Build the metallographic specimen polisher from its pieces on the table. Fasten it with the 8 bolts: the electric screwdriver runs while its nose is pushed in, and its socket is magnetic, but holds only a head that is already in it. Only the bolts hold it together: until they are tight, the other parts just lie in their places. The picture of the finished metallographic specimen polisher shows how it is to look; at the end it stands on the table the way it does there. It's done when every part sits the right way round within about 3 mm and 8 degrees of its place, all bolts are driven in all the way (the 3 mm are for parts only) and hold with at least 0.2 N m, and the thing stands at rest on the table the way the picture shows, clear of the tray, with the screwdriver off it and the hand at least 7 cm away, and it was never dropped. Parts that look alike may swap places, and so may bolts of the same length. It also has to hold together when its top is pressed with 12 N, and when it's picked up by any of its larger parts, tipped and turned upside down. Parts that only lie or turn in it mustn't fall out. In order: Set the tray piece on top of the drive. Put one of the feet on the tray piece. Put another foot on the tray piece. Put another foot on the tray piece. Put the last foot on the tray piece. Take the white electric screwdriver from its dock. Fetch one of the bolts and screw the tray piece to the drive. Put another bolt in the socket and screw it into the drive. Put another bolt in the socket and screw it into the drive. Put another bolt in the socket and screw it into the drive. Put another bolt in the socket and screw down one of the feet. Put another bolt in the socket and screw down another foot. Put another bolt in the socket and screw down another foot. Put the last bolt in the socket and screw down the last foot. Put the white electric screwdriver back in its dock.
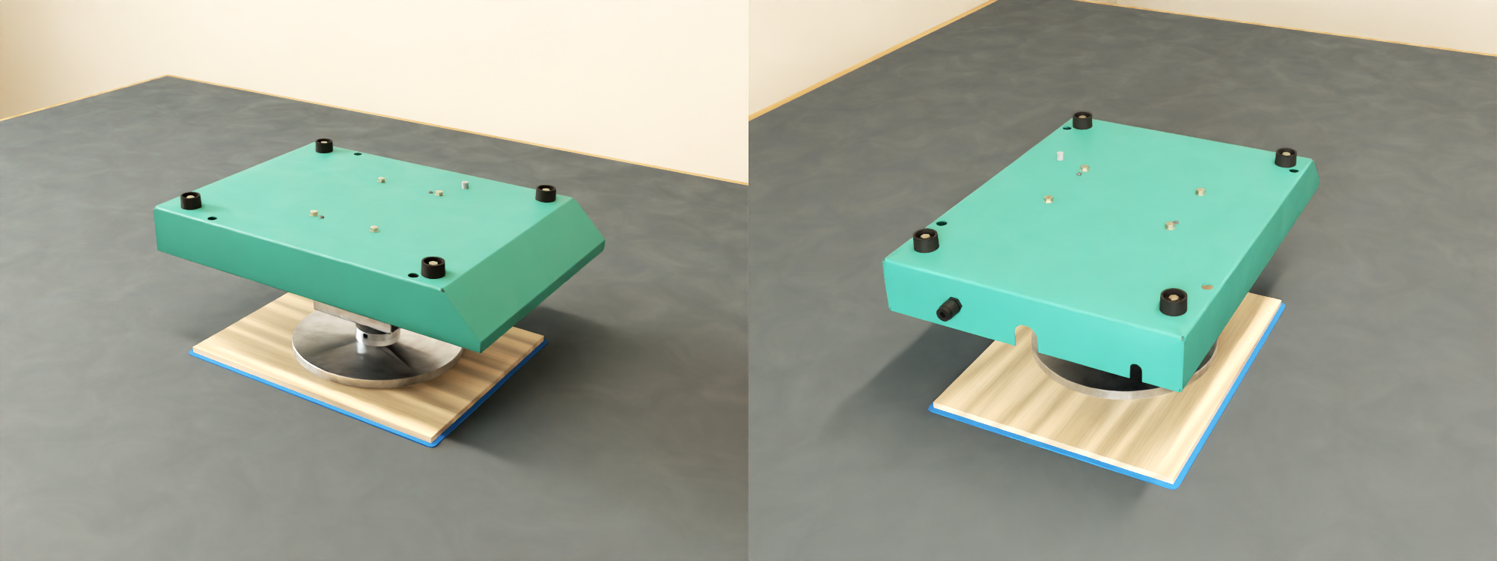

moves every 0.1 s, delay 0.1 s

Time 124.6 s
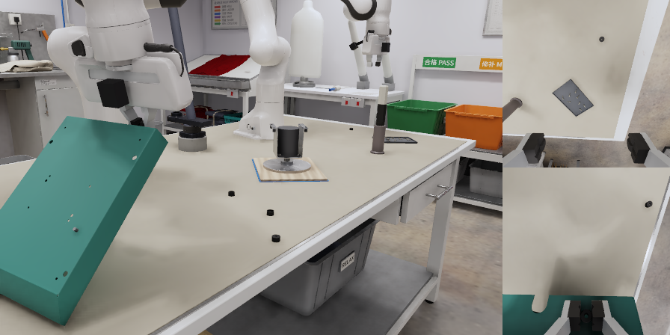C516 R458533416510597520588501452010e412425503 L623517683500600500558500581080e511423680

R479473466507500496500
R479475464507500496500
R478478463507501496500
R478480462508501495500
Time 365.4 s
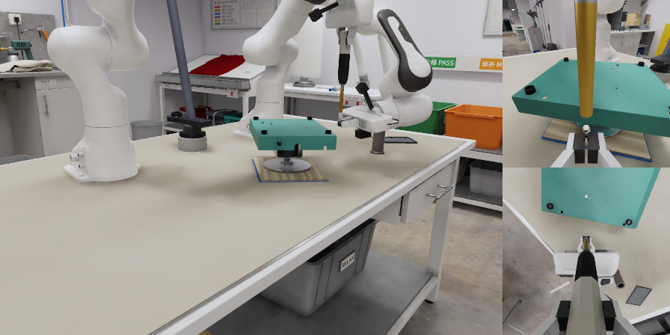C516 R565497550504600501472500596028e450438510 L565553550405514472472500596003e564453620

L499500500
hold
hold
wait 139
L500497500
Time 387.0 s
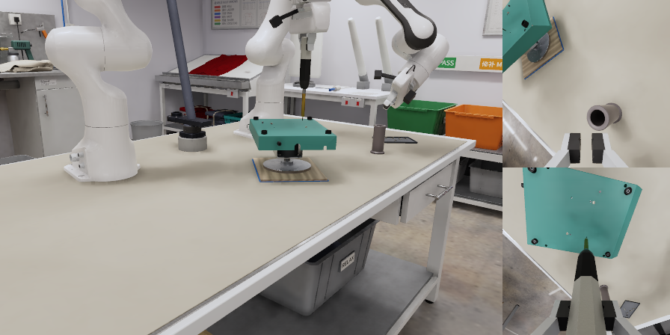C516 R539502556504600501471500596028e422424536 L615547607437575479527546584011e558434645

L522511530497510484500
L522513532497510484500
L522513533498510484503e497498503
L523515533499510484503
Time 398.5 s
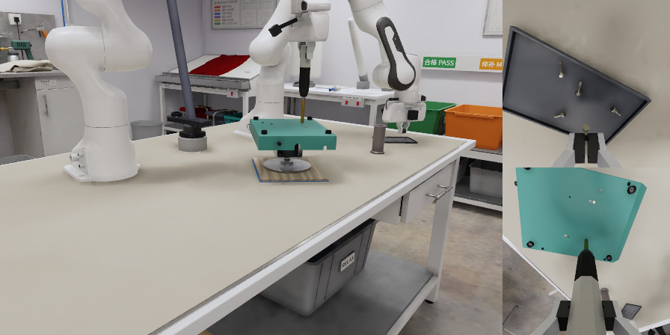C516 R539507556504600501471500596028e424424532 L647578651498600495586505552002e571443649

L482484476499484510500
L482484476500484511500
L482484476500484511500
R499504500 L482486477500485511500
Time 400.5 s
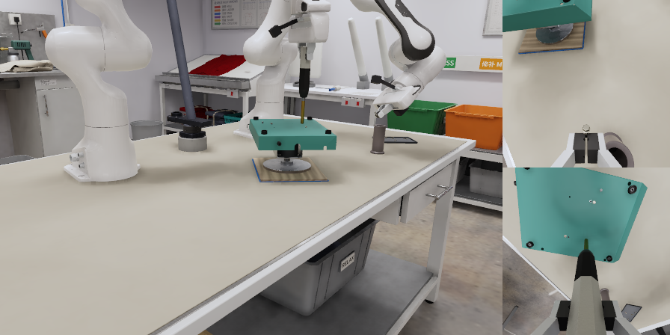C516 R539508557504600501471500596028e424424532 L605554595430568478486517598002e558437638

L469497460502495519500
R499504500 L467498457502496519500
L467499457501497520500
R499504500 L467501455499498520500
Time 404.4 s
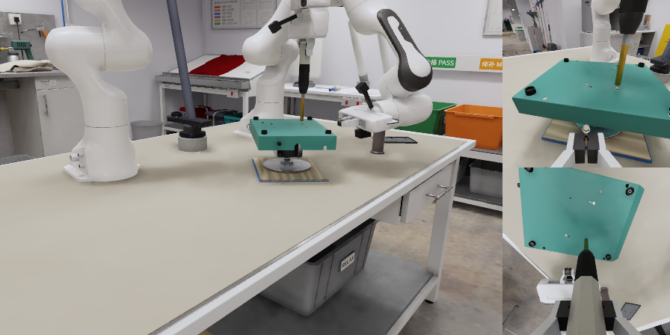C516 R539503556504600501471500596028e422424535 L565552550405514472472500596002e563453620

R526477494
R540484488501500500500
R549491487
R547499488
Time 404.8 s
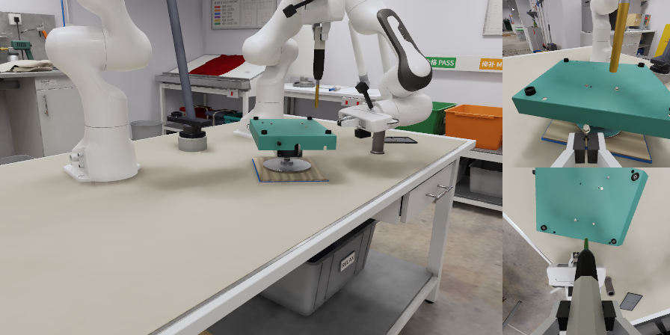C516 R551494553504600500471501596028e432427520 L565552550405514472472500596002e563453620

R539501491
R525503496
R511505499
R503505501
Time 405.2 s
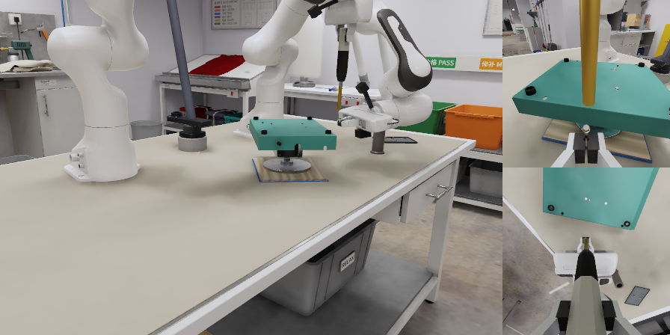C516 R565496550503600501471500596028e449437510 L565552550405514472471500596002e563453620

R501502500
R501501500
hold
hold
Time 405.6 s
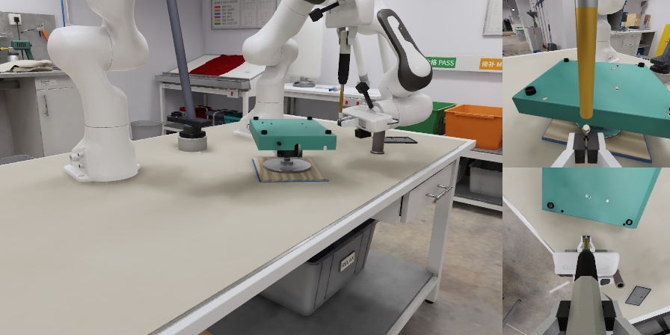C516 R565497550504600501471500596028e450438510 L565552550405514472472500596002e563453620

hold
R500499500
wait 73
L500495501
L500490501
L500490500
L500494500
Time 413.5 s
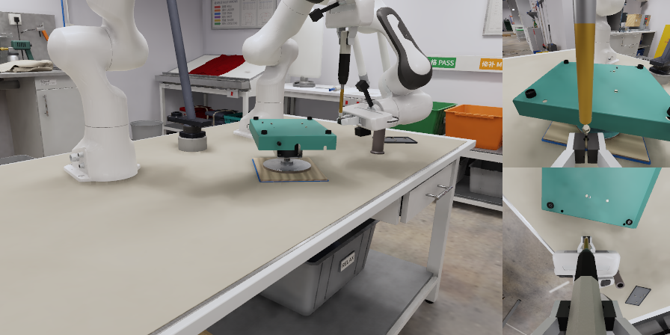C516 R565497550504600501471500596028e450438510 L565551550405514472472500596002e563452621

L500495500
L500495499
L500496499
L500496500
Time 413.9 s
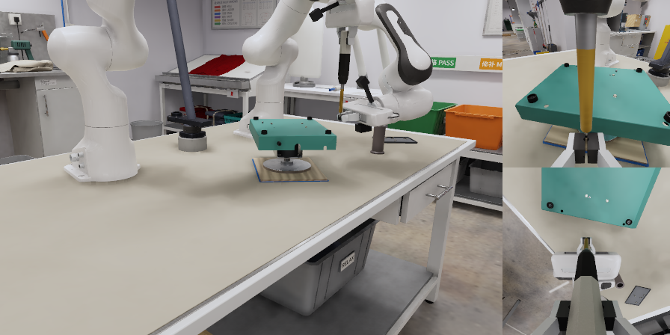C516 R565497550504600501471500596028e450438510 L565548550405514472471500596002e562450621

L500495500
L500495500
L500495500
L501497499
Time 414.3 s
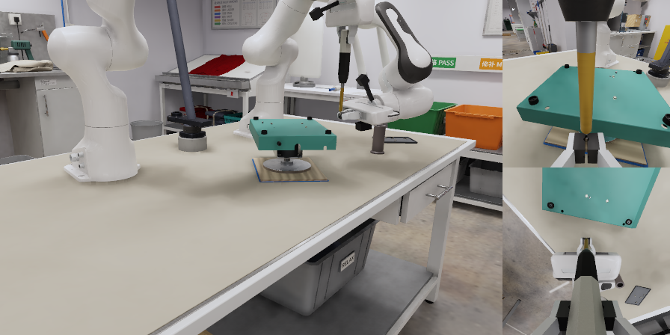C516 R565497550504600501471500596028e450438510 L565547550405514472471500596002e562450622

L501498500
L500498501
L499497501
hold
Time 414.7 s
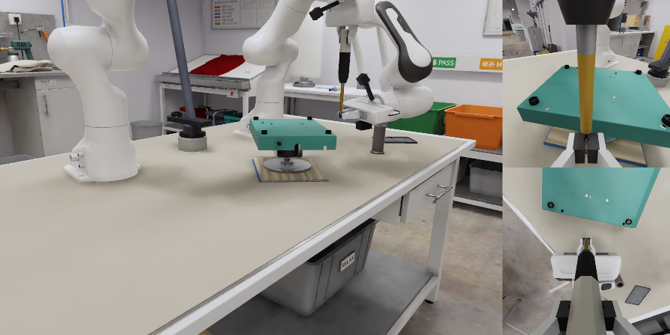C516 R565496550504600501471500596028e450438510 L565546550405514472472500596002e561449622

L499498500
L499498500500500501500
L499498499
L500498499499500502500
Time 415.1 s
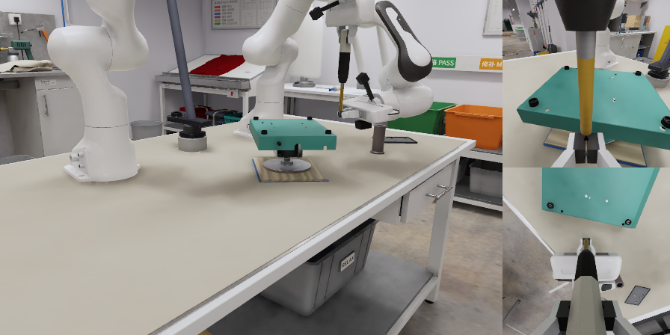C516 R565496550504600501471500596028e450438510 L565546550405514472471500596002e561449622

L500497499499500504500
L501498501499500505500
L500498501498500505500
L499498501498500505500
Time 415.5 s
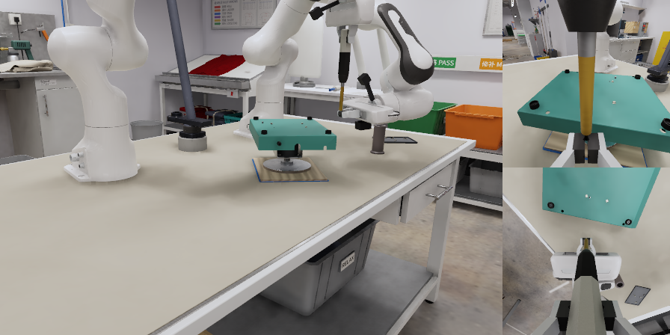C516 R565496550504600501471500596028e450438510 L565546550404509472472500596003e563450622

L498498500498500505500
L498498499499500504500
L499501499500500503500
L500503499500500501507
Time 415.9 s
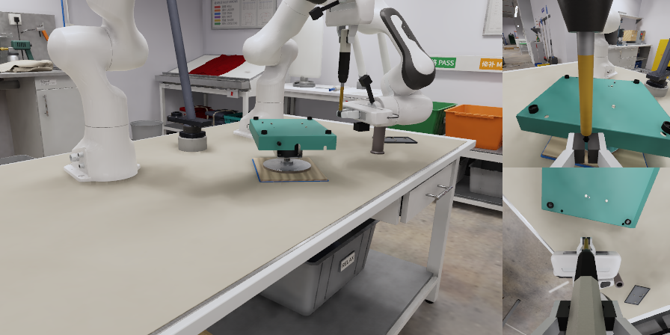C516 R565496550504600501471500596028e450438510 L564545550404502472472500596003e565453621

L500503500
L500501500
hold
hold
hold
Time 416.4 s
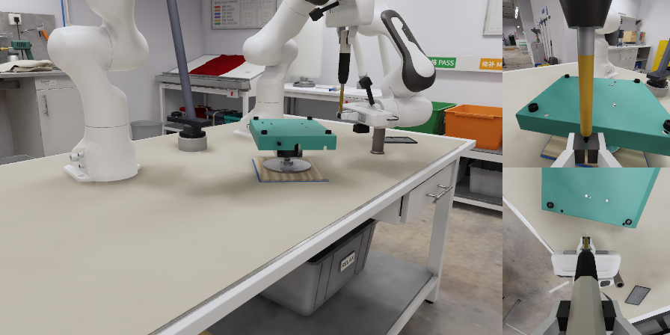C516 R565497550504600502471500596028e450438510 L564547550404502472472500596002e565454621

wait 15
L500500500500500501515
L500500500500500501511
hold
hold
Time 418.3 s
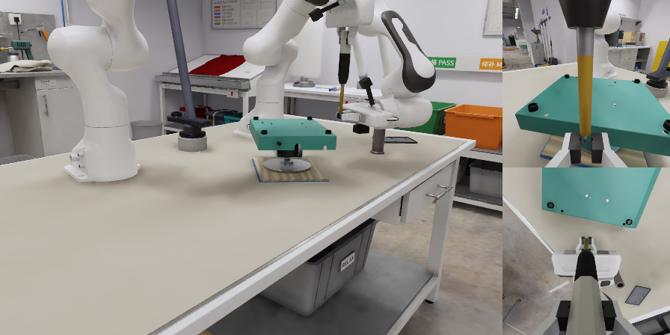C516 R565497550504600501471500596028e450438510 L564547550404501472472500596016e566454621

hold
hold
L502501501
L507504503
L514506505
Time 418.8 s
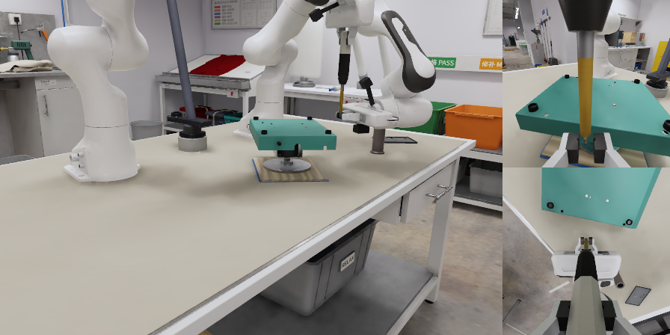C516 R565497550504600501471500596028e450438510 L564547550404501472472500596013e566454621

L522505507
R496499499 L528502511500500498497
R487499497 L532500519499500494500
R475498495 L533498526499500489497
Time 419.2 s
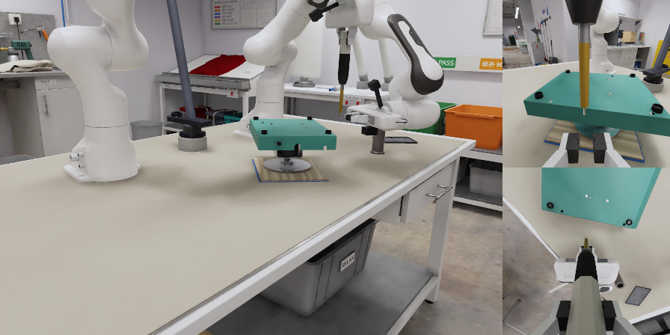C516 R565497550504600501471500596028e449437510 L571548552404501472472500596013e569457621

R462497493e458475512 L534498533499500484500
R457498493 L528499534499501484500
R464499494 L521501528499501487500
R472501495 L515502521500501490500
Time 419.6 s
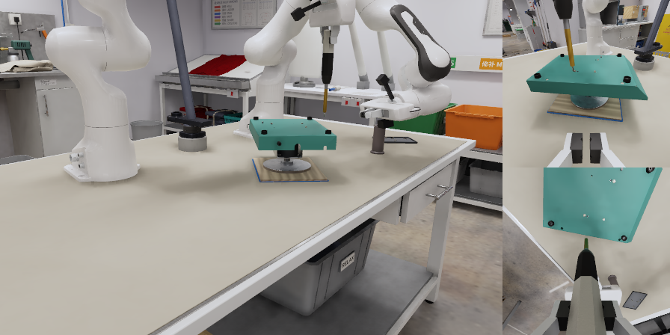C516 R551497547505600502471500596028e434428515 L586548566406520472473507596007e569452627

R476502495 L513501517500501491500
R477502496 L514501517500501491500
R470500494498501500500e468506564 L518502523500502488500
R459497489 L524503533500502484500
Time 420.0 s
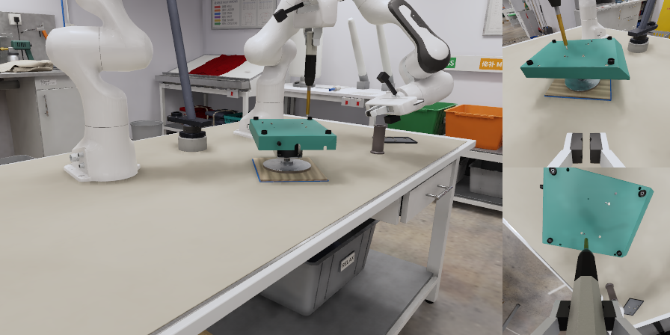C516 R540499546504600502470499596028e420424542 L593548574410532472475511596007e567448631

R454497492 L530504539499502481500
R457499490499500500500 L532507540500503481500
R469503493 L531509539501504481500
R483507496 L532508539501504480500e491490508
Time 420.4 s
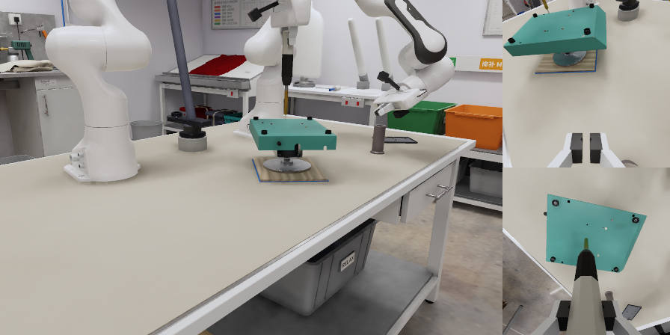C516 R523498542505600502471500596028e403428560 L604551589419553475482517597007e564443636

R493508499 L532509540501504480500
R497505500 L531510541501504481500
R498502500 L531511542501504481500
L531512543502505481500
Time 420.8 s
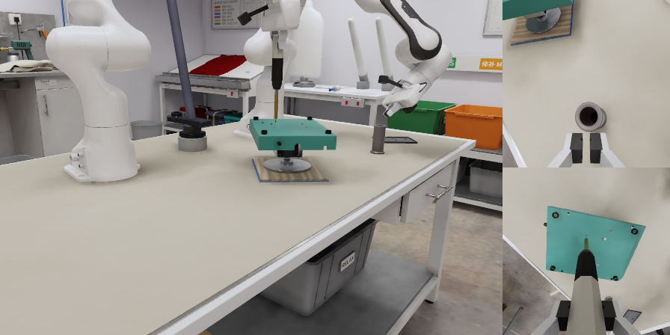C516 R518501541504600501471500596028e399429562 L617554606436574479492520598007e562439640

R499500500 L532513542502505481500
L532514540502505481500
L532515539503505481500
L532515540503506481500
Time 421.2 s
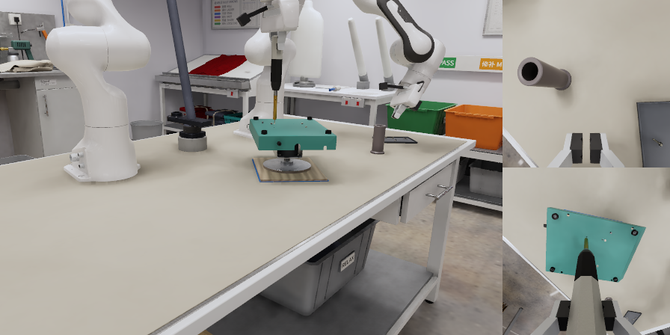C516 R518501541504600501471500596028e399429562 L631560624456589485505519598007e561437643

L531517541503506481500
L532518541504505481500
L532519539504505481500
L532519539504505481500
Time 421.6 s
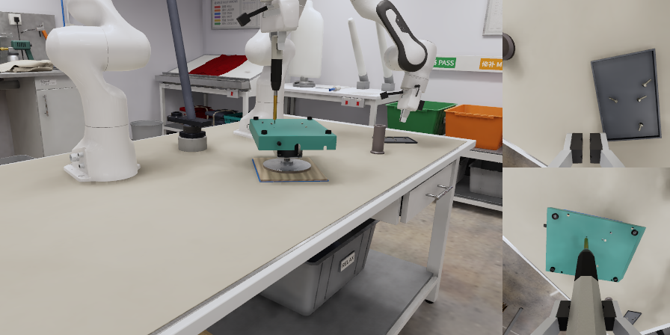C516 R518501541504600501471500596028e399429562 L644566641480598492517512598007e564439645

L527520535504505484500
L521521526504504488500
L512519515502502492500
L504516506
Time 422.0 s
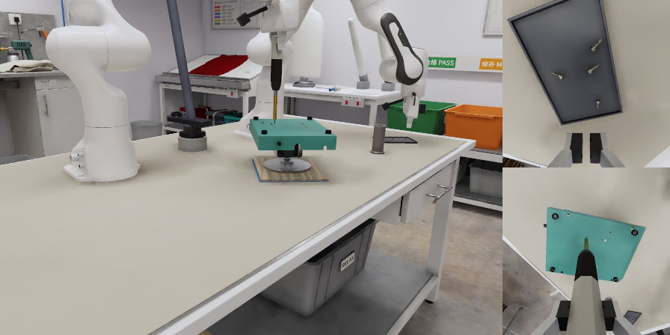C516 R518501541504600501471500596028e399429562 L654573654500600497525503597007e571444646

L501512501
L500508500
L500504500
L500502499
